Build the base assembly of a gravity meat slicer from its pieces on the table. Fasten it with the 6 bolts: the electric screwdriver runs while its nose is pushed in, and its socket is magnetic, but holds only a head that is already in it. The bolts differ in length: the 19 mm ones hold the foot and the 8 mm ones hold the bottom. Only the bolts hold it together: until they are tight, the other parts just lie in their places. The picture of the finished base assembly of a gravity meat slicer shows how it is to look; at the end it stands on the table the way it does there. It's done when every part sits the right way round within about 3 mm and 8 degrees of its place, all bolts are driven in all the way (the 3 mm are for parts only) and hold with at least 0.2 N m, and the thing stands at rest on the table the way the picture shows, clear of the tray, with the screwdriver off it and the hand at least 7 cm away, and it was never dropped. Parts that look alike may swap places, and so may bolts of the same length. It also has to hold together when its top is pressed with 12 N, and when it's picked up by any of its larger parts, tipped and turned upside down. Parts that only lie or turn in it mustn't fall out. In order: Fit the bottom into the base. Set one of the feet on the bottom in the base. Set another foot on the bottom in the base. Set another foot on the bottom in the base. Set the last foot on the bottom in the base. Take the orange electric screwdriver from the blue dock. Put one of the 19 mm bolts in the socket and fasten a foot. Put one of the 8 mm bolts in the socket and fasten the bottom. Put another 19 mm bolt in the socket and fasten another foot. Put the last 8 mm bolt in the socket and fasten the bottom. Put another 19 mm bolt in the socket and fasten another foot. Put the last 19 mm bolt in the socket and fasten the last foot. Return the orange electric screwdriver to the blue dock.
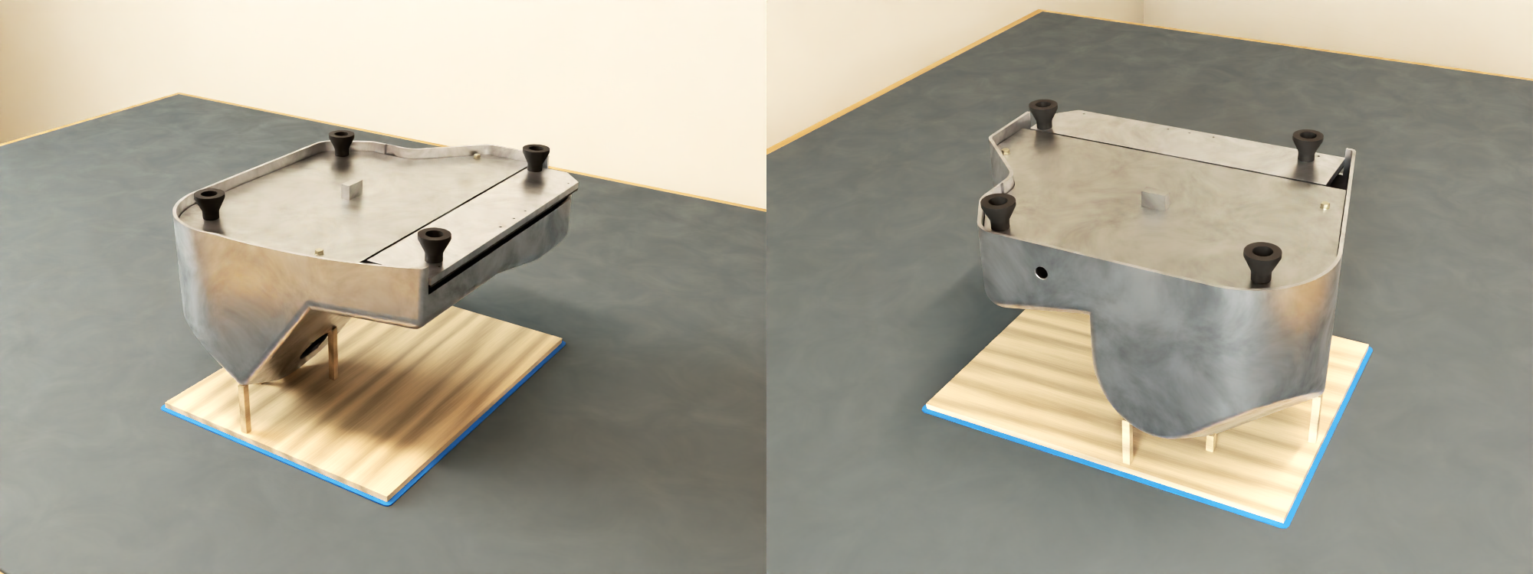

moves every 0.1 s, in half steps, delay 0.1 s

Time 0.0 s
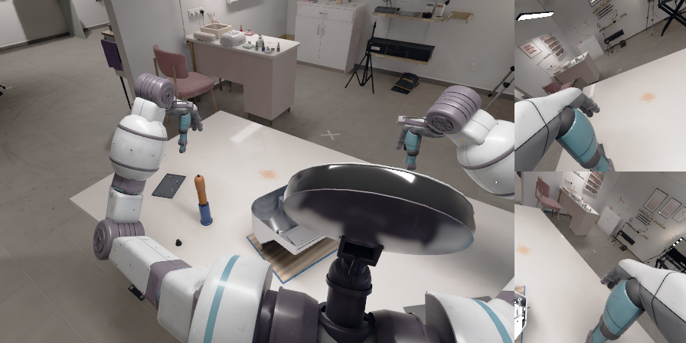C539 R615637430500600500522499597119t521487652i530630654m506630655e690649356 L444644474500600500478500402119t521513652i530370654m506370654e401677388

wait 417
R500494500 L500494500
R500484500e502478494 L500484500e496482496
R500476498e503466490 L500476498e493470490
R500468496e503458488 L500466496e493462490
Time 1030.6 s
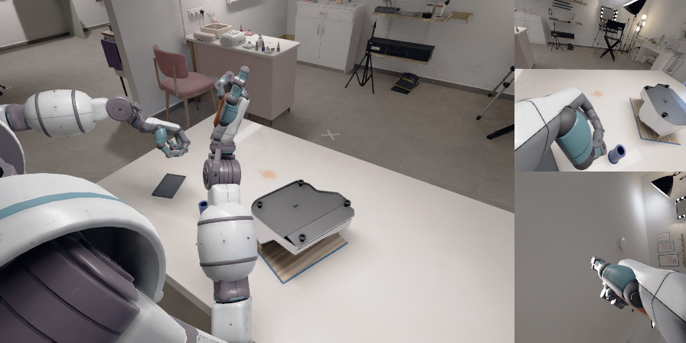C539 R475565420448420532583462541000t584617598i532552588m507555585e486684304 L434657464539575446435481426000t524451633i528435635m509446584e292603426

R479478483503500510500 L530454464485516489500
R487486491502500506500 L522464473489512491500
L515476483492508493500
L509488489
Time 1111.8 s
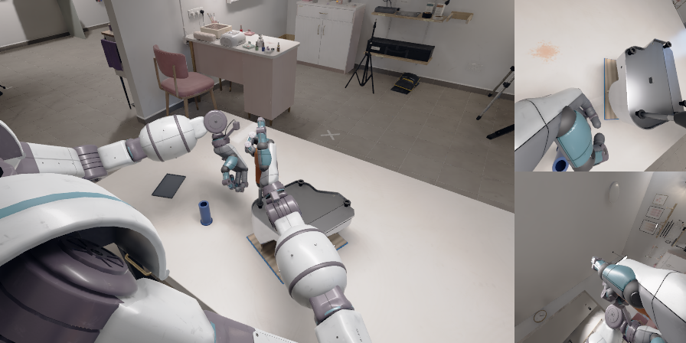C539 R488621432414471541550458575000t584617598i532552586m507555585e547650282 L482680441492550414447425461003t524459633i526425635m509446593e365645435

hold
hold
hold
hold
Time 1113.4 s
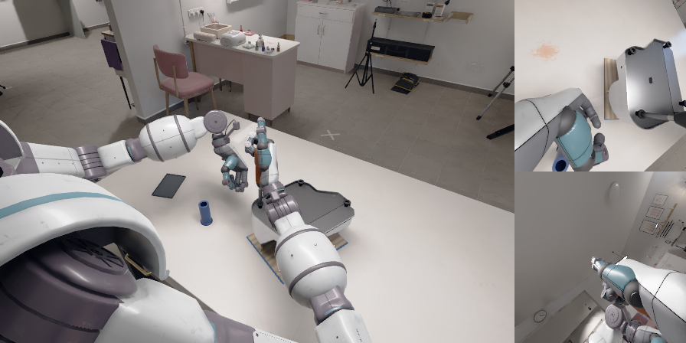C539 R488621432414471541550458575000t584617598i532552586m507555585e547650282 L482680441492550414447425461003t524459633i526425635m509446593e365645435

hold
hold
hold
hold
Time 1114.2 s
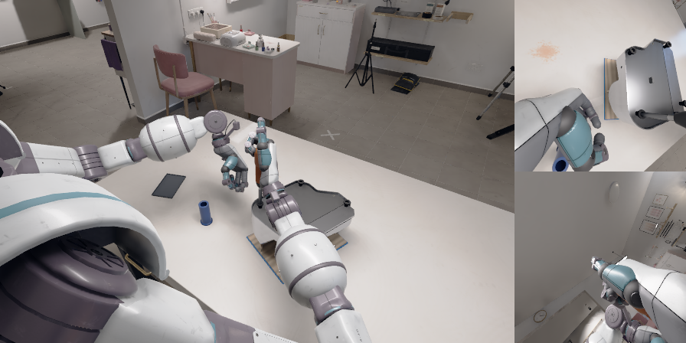C539 R488621432414471541550458575000t584617598i532552586m507555585e547650282 L482680441492550414447425461003t524459633i526425635m509446593e365645435

hold
hold
hold
hold
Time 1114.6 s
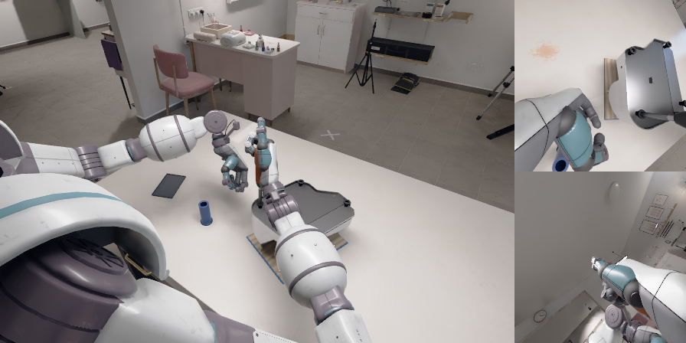C539 R488621432414471541550458575000t584617598i532552586m507555585e547650282 L482680441492550414447425461003t524459633i526425635m509446593e365645435

R500498500
hold
R502498500
hold
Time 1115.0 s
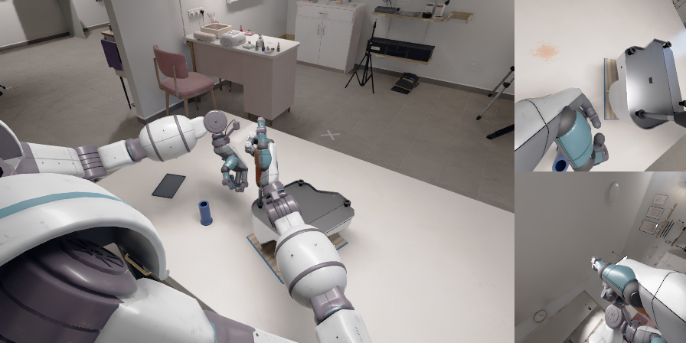C539 R488621432414471541550458575000t584617598i532552586m507555585e547650282 L482680441492550414447425461003t524459633i526425635m509446593e365645435

R500500500
R498500502
R498500500
R498500498
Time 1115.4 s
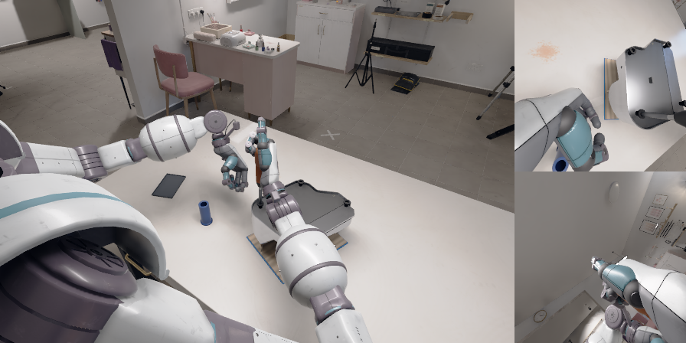C539 R488621432414471541550457575000t584617598i532552586m507555585e547650282 L482680441492550414447425461003t524459633i526425635m509446593e365645435

R500500498
R502500500
R500500502
hold
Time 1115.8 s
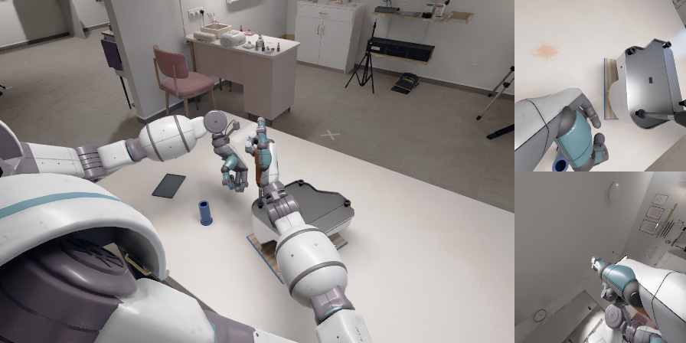C539 R488621432414471541550457575000t584617598i532552586m507555585e547649282 L482680441492550414447425461003t524459633i526425635m509446593e365645435

R498500500
R500498498
hold
R502498500
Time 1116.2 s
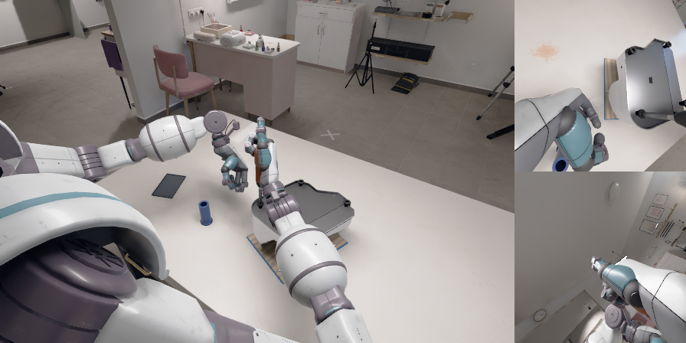C539 R488621432414472541550457575000t584617598i532552586m507555585e547649282 L482680441492550414447425461003t524459633i526425635m509446593e365645435

R500500502
hold
R498500500
R500498498
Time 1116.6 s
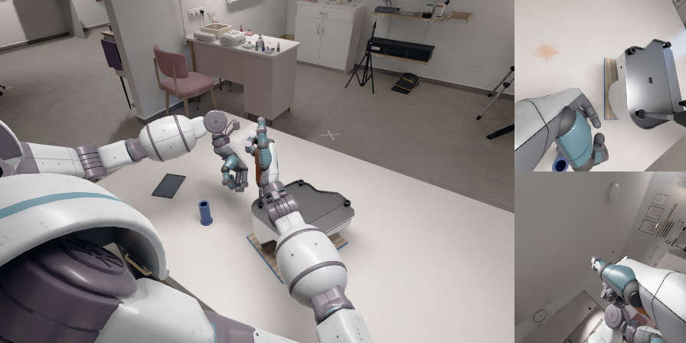C539 R488621432414471541550457575000t584617598i532552586m507555585e547650282 L482680441492550414447425461003t524459633i526425635m509446593e365645435

hold
hold
Ri500500496
hold
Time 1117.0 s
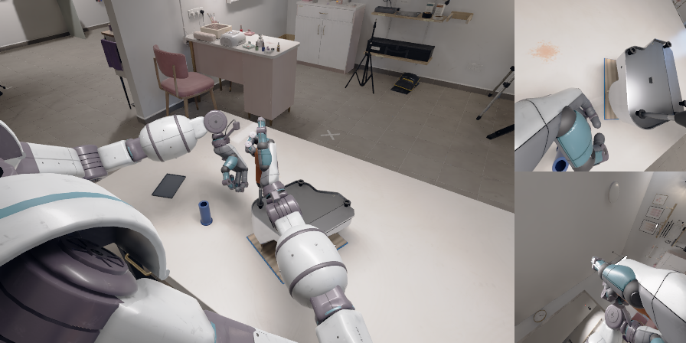C539 R488621432414471541550458575000t584617598i532552586m507555585e547650282 L482680441492550414447425461003t524459633i526425635m509446593e365645435

Re506494504
hold
hold
hold
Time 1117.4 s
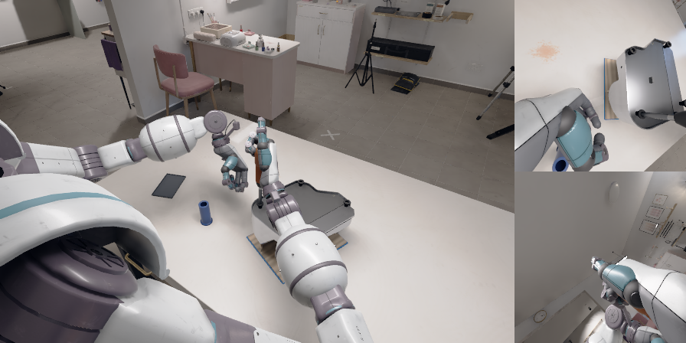C539 R488621432414471541550458575000t584617598i532552586m507555585e548649282 L482680441492550414447425461003t524459633i526425635m509446593e365646435

hold
hold
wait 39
R500498500
hold
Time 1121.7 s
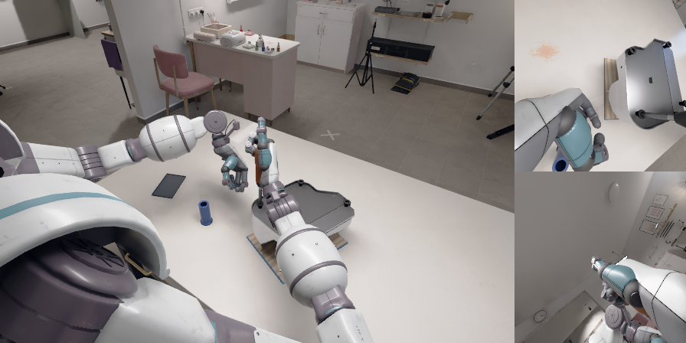C539 R488621432414471541550458575000t584617598i532552586m507555585e548649282 L482680441492550414447425461003t524459633i526425635m509446593e365646435

R500500502
hold
R498498498
R500498498
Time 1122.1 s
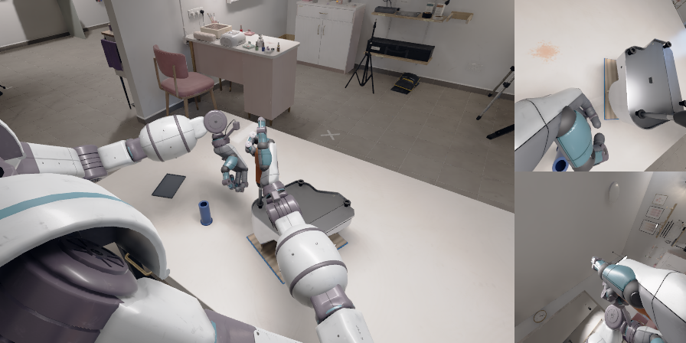C539 R488621432414471541550458575000t584617598i532552586m507555585e548649283 L482680441492550414447425461003t524459633i526425635m509446593e365646435

hold
hold
R500500502
R498500500
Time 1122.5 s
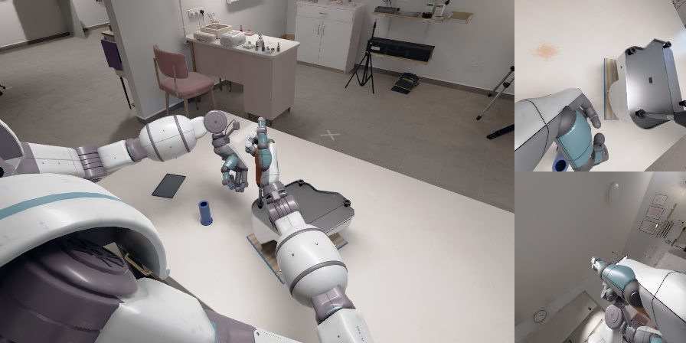C539 R488621432414471541550458575000t584617598i532552586m507555585e548649282 L482680441492550414447425461003t524459633i526425635m509446593e365646435

hold
R500500498
hold
hold
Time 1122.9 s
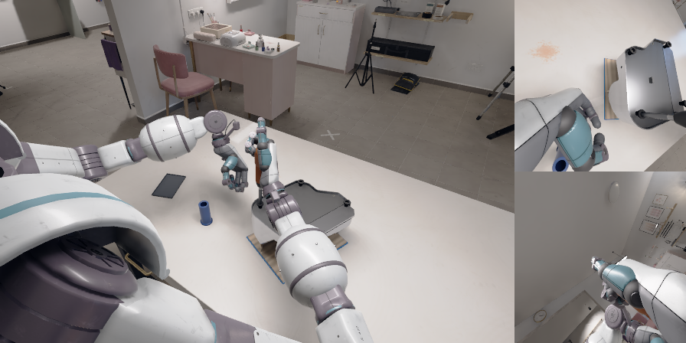C539 R488621432414471541550458575000t584617598i532552586m507555585e548649282 L482680441492550414447425461003t524459633i526425635m509446593e365646435

R500500502
hold
R498500500
hold
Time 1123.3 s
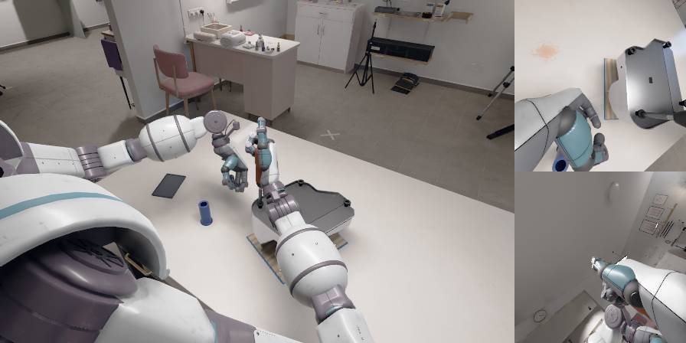C539 R488621432414471541550458575000t584617598i532552586m507555585e548649283 L482680441492550414447425461003t524459633i526425635m509446593e365646435

hold
R502498500
hold
hold
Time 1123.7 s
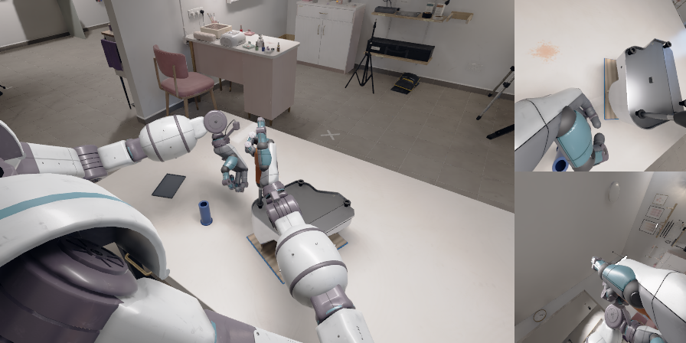C539 R488621432414472541550458575000t584617598i532552586m507555585e548649283 L482680441492550414447425461003t524459633i526425635m509446593e365646435

hold
hold
hold
hold
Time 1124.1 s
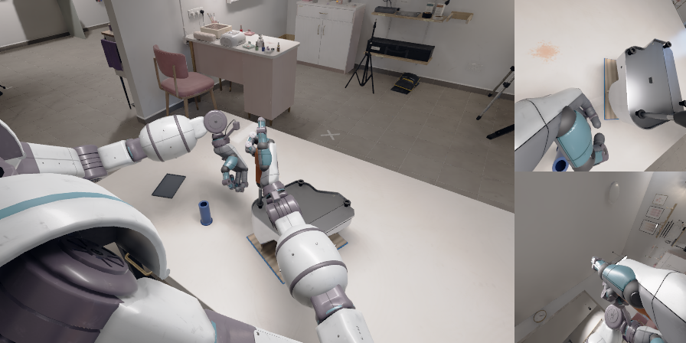C539 R488621432414471541550458575000t584617598i532552586m507555585e548649283 L482680441492550414447425461003t524459633i526425635m509446593e365646435

hold
hold
hold
hold
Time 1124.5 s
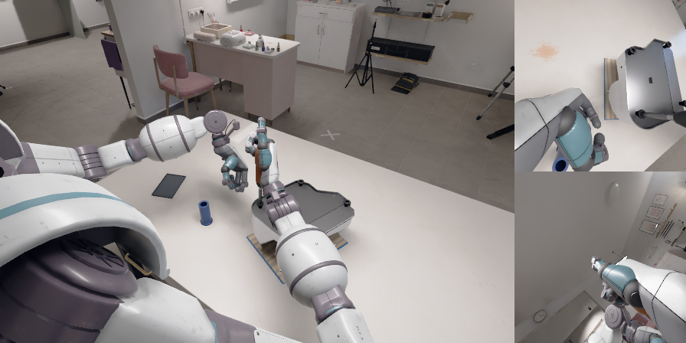C539 R488621432414471541550458575000t584617598i532552586m507555585e548649283 L482680441492550414447425461003t524459633i526425635m509446593e365646435

hold
hold
hold
hold
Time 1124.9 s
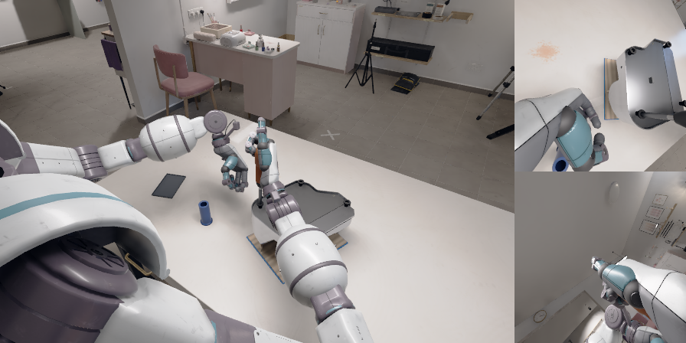C539 R488621432414471541550458575000t584617598i532552586m507555585e548649283 L482680441492550414447425461003t524459633i526425635m509446593e365646435

hold
hold
hold
hold
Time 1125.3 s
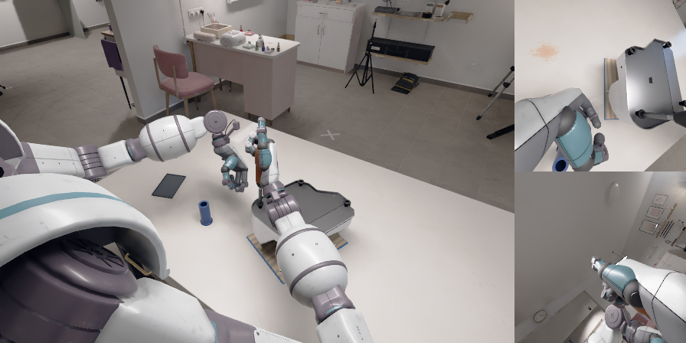C539 R488621432414471541550458575000t584617598i532552586m507555585e548649283 L482680441492550414447425461003t524459633i526425635m509446593e365646435

hold
hold
hold
hold
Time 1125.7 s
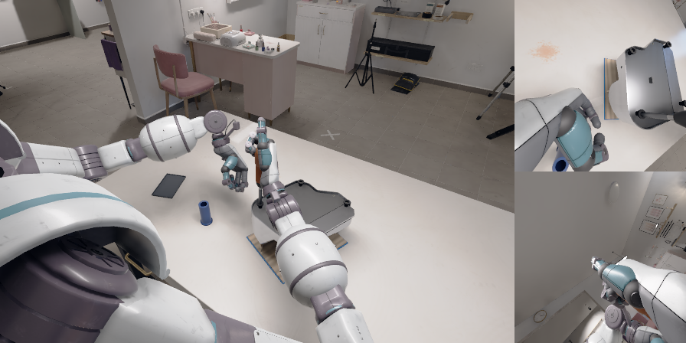C539 R488621432414471541550458575000t584617598i532552586m507555585e548649283 L482680441492550414447425461003t524459633i526425635m509446593e365646435

hold
hold
hold
hold
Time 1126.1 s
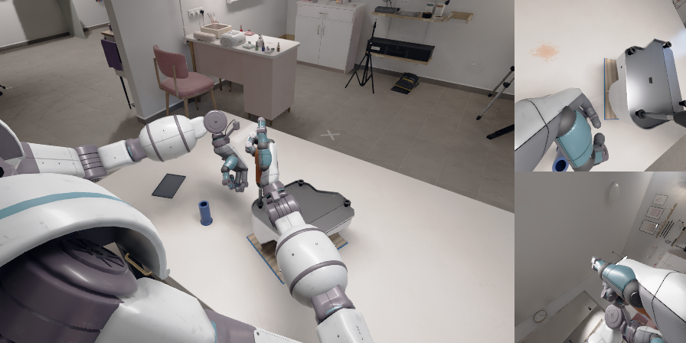C539 R488621432414471541550458575000t584617598i532552586m507555585e548649283 L482680441492550414447425461003t524459633i526425635m509446593e365646435

hold
hold
hold
hold
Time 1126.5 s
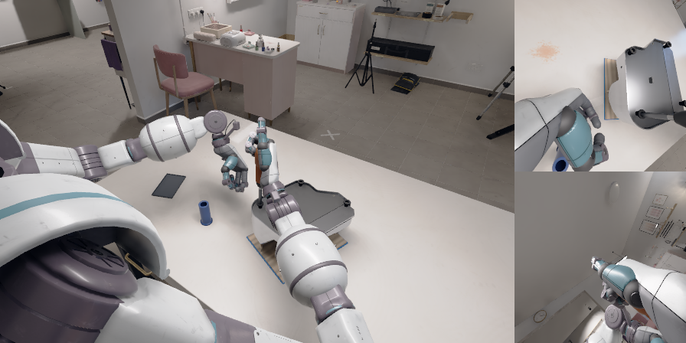C539 R488621432414471541550458575000t584617598i532552586m507555585e548649283 L482680441492550414447425461003t524459633i526425635m509446593e365646435

hold
hold
hold
hold
